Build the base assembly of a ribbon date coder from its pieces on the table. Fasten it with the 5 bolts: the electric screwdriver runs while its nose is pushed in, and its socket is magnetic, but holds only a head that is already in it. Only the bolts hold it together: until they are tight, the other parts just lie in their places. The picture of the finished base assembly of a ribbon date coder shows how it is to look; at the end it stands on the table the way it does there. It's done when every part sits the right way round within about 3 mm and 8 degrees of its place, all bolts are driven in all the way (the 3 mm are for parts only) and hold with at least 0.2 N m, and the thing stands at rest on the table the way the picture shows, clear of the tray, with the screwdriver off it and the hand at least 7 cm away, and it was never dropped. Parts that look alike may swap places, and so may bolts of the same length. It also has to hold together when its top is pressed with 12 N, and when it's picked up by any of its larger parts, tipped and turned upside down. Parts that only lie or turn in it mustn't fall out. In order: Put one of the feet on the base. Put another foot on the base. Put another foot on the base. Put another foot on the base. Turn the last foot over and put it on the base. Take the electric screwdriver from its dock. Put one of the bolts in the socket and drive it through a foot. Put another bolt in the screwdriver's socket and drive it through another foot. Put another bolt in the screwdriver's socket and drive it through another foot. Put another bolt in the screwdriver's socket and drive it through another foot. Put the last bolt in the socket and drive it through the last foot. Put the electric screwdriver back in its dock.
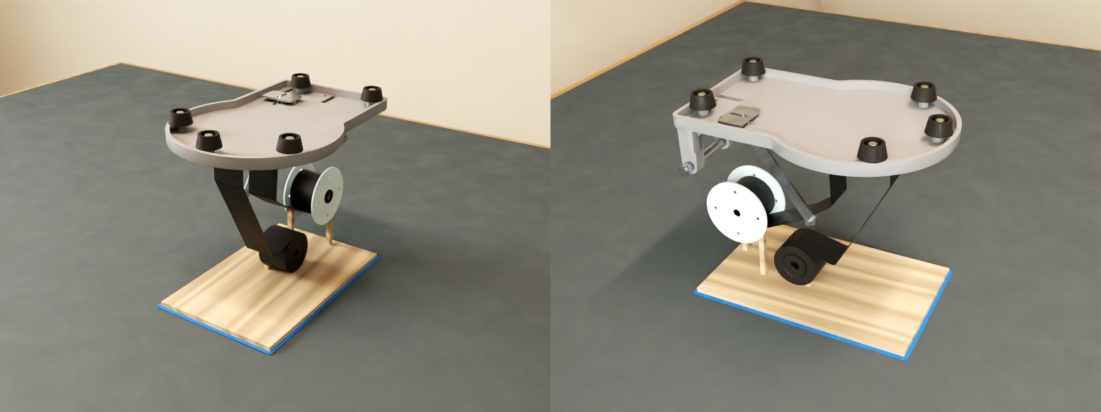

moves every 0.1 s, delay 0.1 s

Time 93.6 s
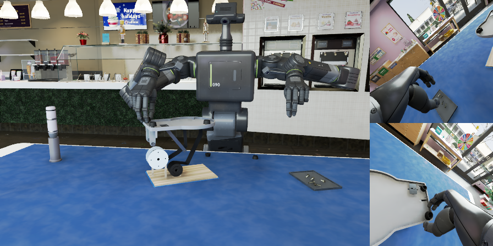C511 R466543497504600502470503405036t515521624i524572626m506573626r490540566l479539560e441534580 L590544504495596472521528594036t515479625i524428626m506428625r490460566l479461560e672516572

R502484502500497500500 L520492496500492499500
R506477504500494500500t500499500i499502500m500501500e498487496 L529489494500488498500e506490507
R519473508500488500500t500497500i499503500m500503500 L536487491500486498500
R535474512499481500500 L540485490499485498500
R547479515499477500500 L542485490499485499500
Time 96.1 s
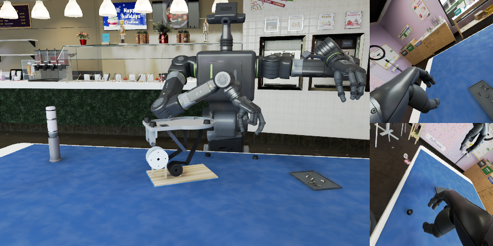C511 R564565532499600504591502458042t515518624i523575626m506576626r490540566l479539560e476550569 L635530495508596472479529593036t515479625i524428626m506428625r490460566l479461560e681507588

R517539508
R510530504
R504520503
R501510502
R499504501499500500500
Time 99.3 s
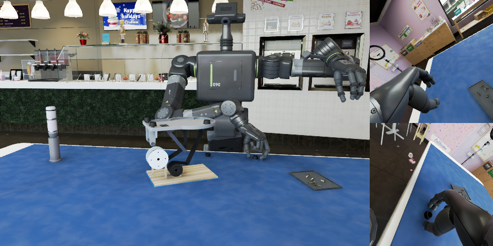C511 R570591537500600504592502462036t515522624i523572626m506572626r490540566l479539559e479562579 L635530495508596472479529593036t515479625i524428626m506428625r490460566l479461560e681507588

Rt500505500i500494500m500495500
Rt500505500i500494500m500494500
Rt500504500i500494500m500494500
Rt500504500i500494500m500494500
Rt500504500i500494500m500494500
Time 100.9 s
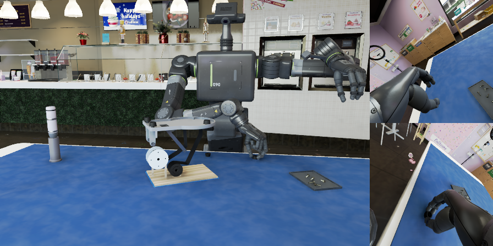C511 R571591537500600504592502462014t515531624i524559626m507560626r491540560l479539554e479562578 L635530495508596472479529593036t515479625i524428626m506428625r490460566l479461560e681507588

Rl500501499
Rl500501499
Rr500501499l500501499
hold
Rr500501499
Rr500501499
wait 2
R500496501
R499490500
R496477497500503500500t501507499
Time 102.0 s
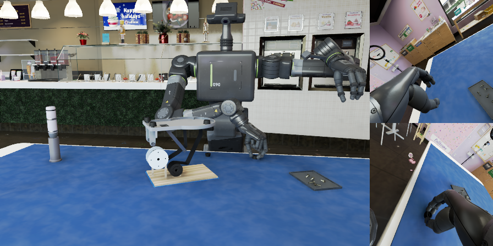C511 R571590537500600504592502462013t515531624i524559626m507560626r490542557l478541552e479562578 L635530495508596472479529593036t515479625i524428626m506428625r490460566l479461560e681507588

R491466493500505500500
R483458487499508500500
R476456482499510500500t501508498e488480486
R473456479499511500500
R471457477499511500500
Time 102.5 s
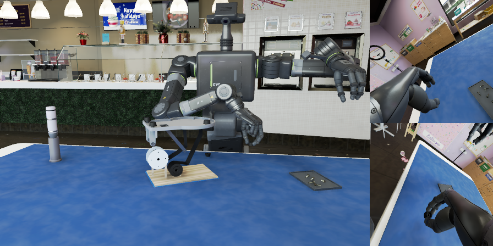C511 R563573531500600503587501451014t515530625i524559626m507559626r490542557l478541552e477556574 L635530495508596472479529593036t515479625i524428626m506428625r490460566l479461560e681507588

R471457477499511500500
R471458478499510500500
R471459478499510500500
R469460478499510500500
R467461477500510500500
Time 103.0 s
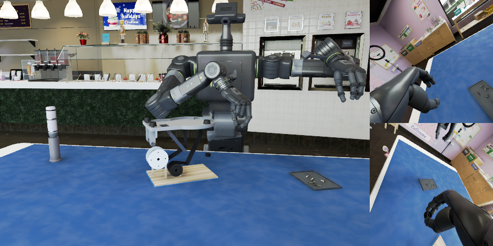C511 R549552520501600501577500436013t515531624i524559626m507559626r490542557l478541552e471545568 L635530495508596472479529593036t515479625i524428626m506428625r490460566l479461560e681507588

R465463477501510500500
R464466477501510500500
R461470476501510500500
R458477476501509500500
R456484476501509500500
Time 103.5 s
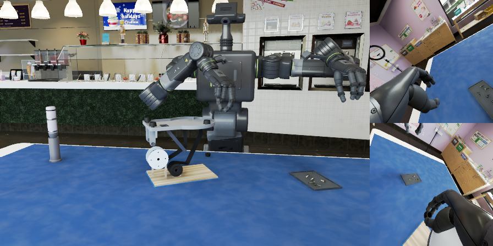C511 R532536507501600503565501424013t515531624i524559626m507559626r490542557l478541552e465534565 L635530495508596472479529593036t515479625i524428626m506428625r490460566l479461560e681507588

R459495479501508500500
R466505484500507500500
R478511491
R490511496
R497507500
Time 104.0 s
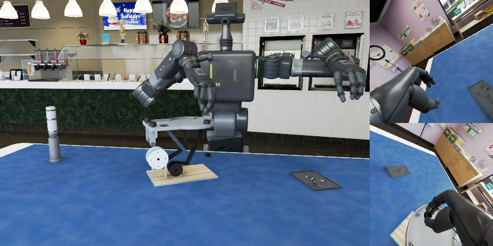C511 R516536499502600503556502417013t515531624i524559626m507559626r490542557l478541552e459532567 L635530495508596472479529593036t515479625i524428626m506428625r490460566l479461560e681507588

R499502501
hold
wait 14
R500499501
R504501504
R508503506
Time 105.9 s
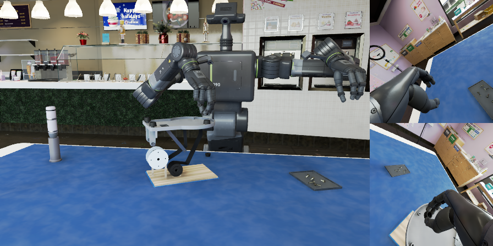C511 R516538498502600503556502417013t515531624i524559626m507559626r490542557l478541552e458533567 L635530495508596472479529593036t515479625i524428626m506428625r490460566l479461560e681507588

R509506507
R507508506
R504508504
R501506503
R500505502
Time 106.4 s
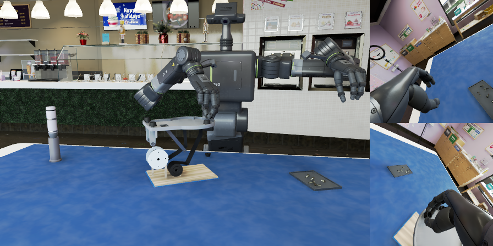C511 R520541501502600503556502417013t515531624i524559626m507559626r490542557l478541552e459535568 L635530495508596472479529593036t515479625i524428626m506428625r490460566l479461560e681507588

R499504501
hold
R499501501
hold
hold
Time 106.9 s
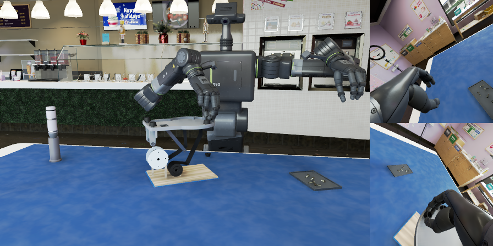C511 R520543501502600503556502417014t515531624i524559626m507559626r490542557l478541552e459536568 L635530495508596472479529593036t515479625i524428626m506428625r490460566l479461560e681507588

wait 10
Ri499496499
hold
Rt501504499i500498499m500498499
Rt500501500i500499500m500499500
Rt500499500i500501500m500501500
Rt500499500i500502500m500502500
Rt500498500i500503500m500503500
Rt500497500i500503500m500503500
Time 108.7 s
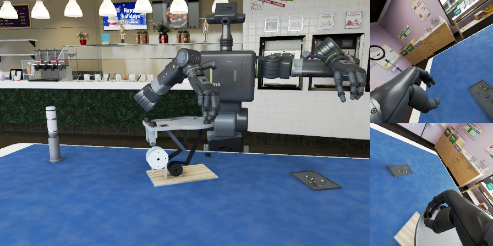C511 R520543501502600503556502417016t515529625i524560626m507560626r490542557l478541552e459536568 L635530495508596472479529593036t515479625i524428626m506428625r490460566l479461560e681507588

Rt500492500i500512500m500509500r500500502l500500502
Rt500492500i500514500m500510500
Rt500496500i500516500r500498506l501498505
Ri500511499
Ri500507499r500500504l500500503
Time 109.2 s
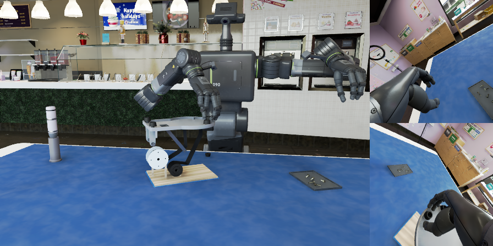C511 R520543501502600503556502417036t515521625i524572625m507571626r490541560l478540555e459537568 L635530495508596472479529593036t515479625i524428626m506428625r490460566l479461560e681507588

Ri500498500r500500502l500500502
Ri500495501r500500502l500500502
Ri500494501
hold
Rr500500501
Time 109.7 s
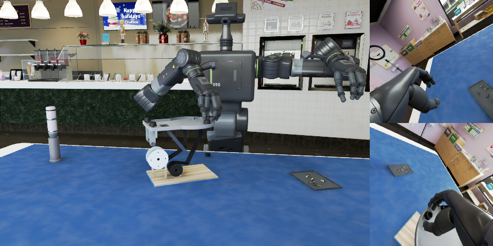C511 R520543501502600503556502417037t515521625i524574625m507572626r490540565l479539559e459537568 L635530495508596472479529593036t515479625i524428626m506428625r490460566l479461560e681507588

hold
hold
hold
hold
hold
Ri500499500
hold
hold
hold
hold
hold
hold
Ri500499499
hold
hold
hold
Ri500499500
hold
hold
hold
hold
hold
Ri499499501
hold
hold
hold
hold
hold
hold
Ri500499499
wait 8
R499497501
R499494501
R500489502
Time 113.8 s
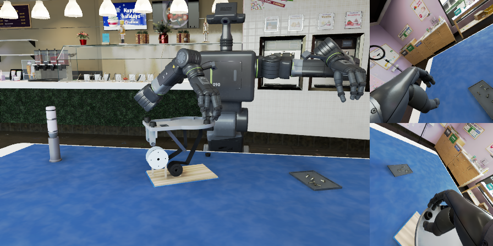C511 R520543501502600503556502417036t515521625i524572625m507572626r490540566l479539559e459537568 L635530495508596472479529593036t515479625i524428626m506428625r490460566l479461560e681507588

R501481503
R506478510t500497500i500504501m500503500
R516482524500499499500
R524493538499498499500i500503500
R524505545498498498500
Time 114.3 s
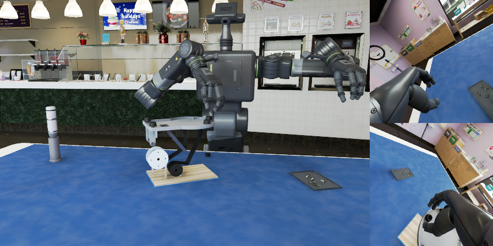C511 R524535507502600503557501418041t515519625i524575626m507575626r490540566l479539559e460533567 L635530495508596472479529593036t515479625i524428626m506428625r490460566l479461560e681507588

R519516546498498498500
R512525545498497497500
R506532542498497498500
R499537538499496499500
R494540534501496501500
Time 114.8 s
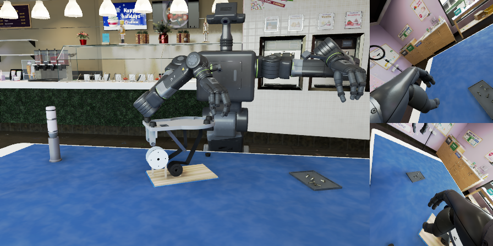C511 R531546528505600499560496420042t515518625i524575625m507575626r490540566l479539559e457545574 L635530495508596472479529593036t515479625i524428626m506428625r490460566l479461560e681507588

R489542531502496502500
R486543526503496502500
R483545522503496502500
R483545518503496502500
R486540514502497501500
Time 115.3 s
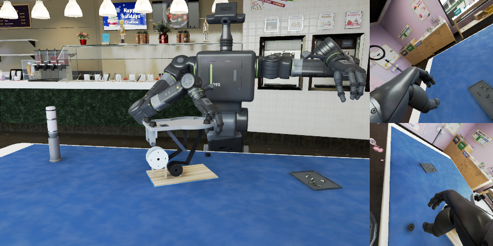C511 R525568541502600503566501425042t515518625i524575625m507575626r490540566l479539559e447556591 L635530495508596472479529593036t515479625i524428626m506428625r490460566l479461560e681507588

R490535510501498500500
R494525505500498500500
R496515502
R498507501
hold
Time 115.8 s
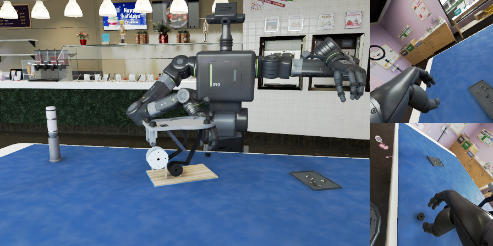C511 R521582545501600504568502427042t515518625i524575625m507575626r490540566l479539559e442559602 L635530495508596472479529593036t515479625i524428626m506428625r490460566l479461560e681507588

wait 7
Rt500497500i500505501m499496498
Rt500487501i497515502m498482487
Rt500478500i496521501m499470468
Rt501477499i495523497m500475458
Rt500481497i494516496m501488465
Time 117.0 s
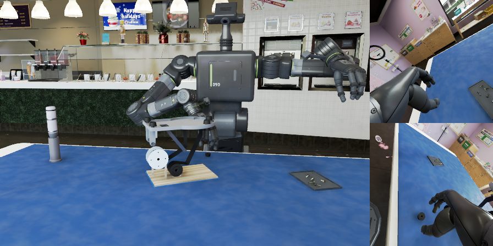C511 R521582545501600504568502427051t515507626i521590627m505556611r490540566l479539559e442559603 L635530495508596472479529593036t515479625i524428626m506428625r490460566l479461560e681507588

Rm501498485
Rm501499494
Rm500500496
Rm500500496
hold
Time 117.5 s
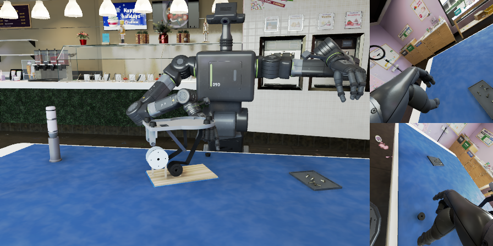C511 R521582545501600504568502427071t515488623i515605623m506543576r490540566l479539559e442559603 L635530495508596472479529593036t515479625i524428626m506428625r490460566l479461560e681507588

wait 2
Rt500511502i500488502
Rt500517502i500482502
Rt500516501i500484501
Rt500512500i500488500
Rt500511500i500488500
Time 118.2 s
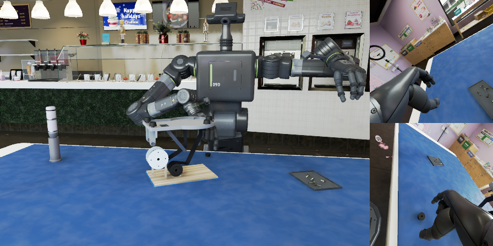C511 R521582545501600504568502427049t515503625i515589625m506544574r490540566l479539559e442559603 L635530495508596472479529593036t515479625i524428626m506428625r490460566l479461560e681507588

Rt500513500i500489500
Rt500506500i500497500m500500499r500500499
Rt500508499i500495499m500500497r500500497l500500497
Rt500507499i500494499l501500497
Rm500500497r500500497
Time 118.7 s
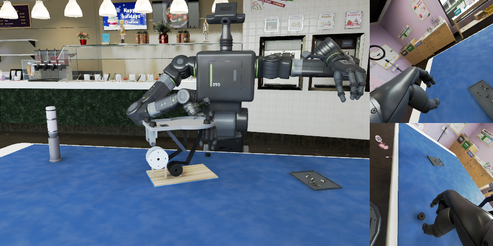C511 R521582545501600504568502427029t515517624i515577625m506544573r490540565l479539559e442559603 L635530495508596472479529593036t515479625i524428626m506428625r490460566l479461560e681507588

Rt500506500i500495500m500500497r500500497l501501498
Rt500497501i500503501m500500502r500500502l500500502
Rm500500502r500500502l500499502
Rr500499503l500499503
Rm500500502r500500502l500500502
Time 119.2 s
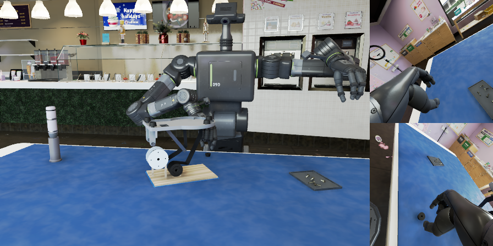C511 R521582545501600504568502427023t515520624i515574625m506543572r490540564l479539558e442559603 L635530495508596472479529593036t515479625i524428626m506428625r490460566l479461560e681507588

Rm500500502
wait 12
R500500501t500503500i500498500
R501503503t500507499i500494499m500500499r500500499l500500499
R502507505t501509499i501492499m500500497r500500497l500500497
R501511504t500508499i500493499
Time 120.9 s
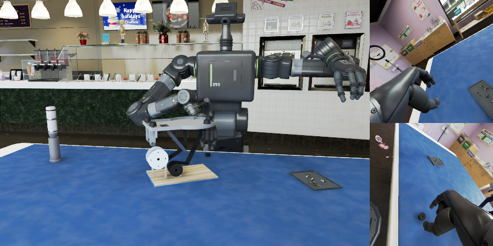C511 R522583545501600504568502427020t515523624i515572625m506544573r490540565l479539559e442560603 L635530495508596472479529593036t515479625i524428626m506428625r490460566l479461560e681507588

R500514503t500497500i499502500m500500502r500500501l500500501
R499515501i499504501m500500502l500500502
R499514501m500500502
R500510501m500500501l500500501
R499506501
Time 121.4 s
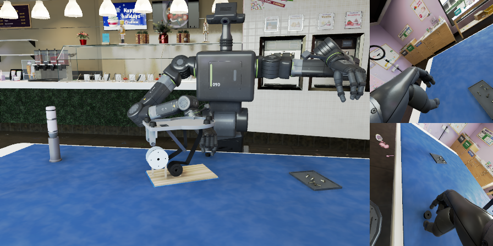C511 R522590546501600504568502427021t515522624i515572626m506543573r490540566l479539559e443562606 L635530495508596472479529593036t515479625i524428626m506428625r490460566l479461560e681507588

hold
R499500500
hold
Rt500505501i500494500
hold
Rt500505500i500494500
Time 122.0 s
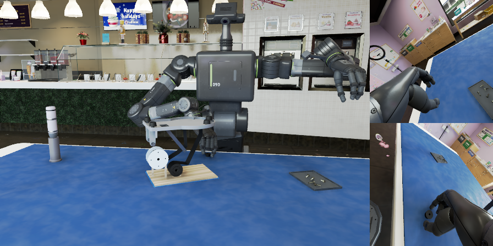C511 R522591546501600504568502427020t515522624i515571626m506543574r490540566l479539559e443562607 L635530495508596472479529593036t515479625i524428626m506428625r490460566l479461560e681507588

Rt500506500i500494500
Rt500506500i500494500
Rt500505500i501494500
Rt500502499i500496499
Rt500507497i501492497m500500498r500500498l500500498
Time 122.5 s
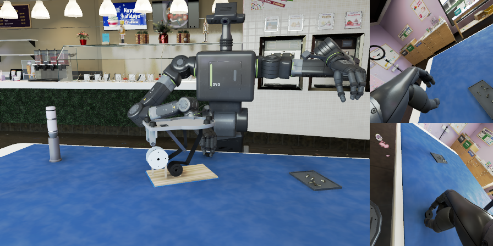C511 R522591546501600504568502427009t515529625i515564626m506543574r490540566l479539559e443562607 L635530495508596472479529593036t515479625i524428626m506428625r490460566l479461560e681507588

Ri501492497m500500497r500500497l501500497
Rt501510498i502492498m500500497
Ri501492498m500500497r500500497l501501497
Rt501509498m500500497r500500497
Rt501508498m500500497l500500498
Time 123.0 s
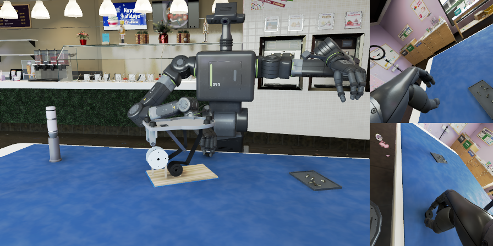C511 R522591546501600504568502427008t515530624i516563626m506544570r490540562l479540556e443562607 L635530495508596472479529593036t515479625i524428626m506428625r490460566l479461560e681507588

Rm500500497r500500497l500500498
Rm500500497r500501498
Rm500500497
Rr499501499l500501499
Rm500501498r499501499
hold
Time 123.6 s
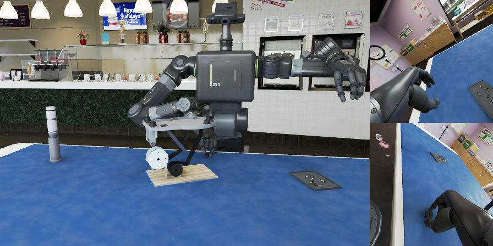C511 R522591546501600504568502427009t515530624i515563626m507544565r490541558l479541553e443562607 L635530495508596472479529593036t515479625i524428626m506428625r490460566l479461560e681507588

Rr500501499
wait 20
L498499501t500502500i500498500m500498500
R499496501 L495500500502501503500t500503500i500497500m500497500
R499491501500500499500 L490501500505502506500
R500480498497502493500 L482502500510504512500
R503471495493503487500e490495509 L473504501515506517500
